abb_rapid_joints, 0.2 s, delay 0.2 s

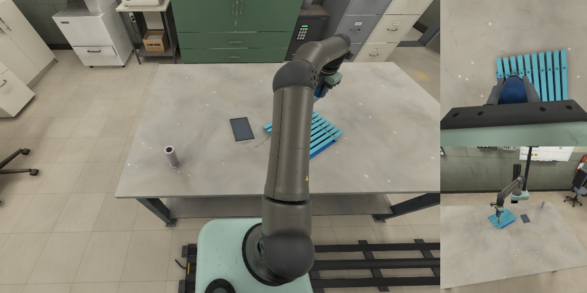R joints 1 55 -51 63 36 65 17, 660 -325 168, 13 -23 -97, -87 -49 0, 33. Torso joints 433. Base. Camera 4 149 674, 57 -1 -82, -2 -100 0
MoveAbsJ [1.1,54.6,-50.8,62.6,35.7,64.6,16.7], vmax, fine, tool0;
g_MoveTo 33.4;
Set_torso [432.9];
Set_base [0.0,0.0,0.0];

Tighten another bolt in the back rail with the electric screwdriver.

MoveAbsJ [1.1,54.6,-50.8,62.4,35.6,64.8,16.9], vmax, fine, tool0;
g_MoveTo 23.5;
